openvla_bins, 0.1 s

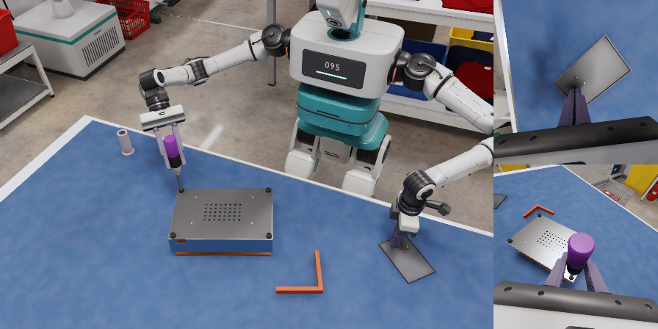R -214 -3 1283, 28 96 1, -94 27 -22, 36. L 451 237 1296, 0 71 70, -21 69 -69, 2. Base. Camera 1111, -5 -71 -70

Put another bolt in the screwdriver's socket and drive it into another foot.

128 128 129 128 128 128 1 128 128 127 128 128 128 0 128 128 128
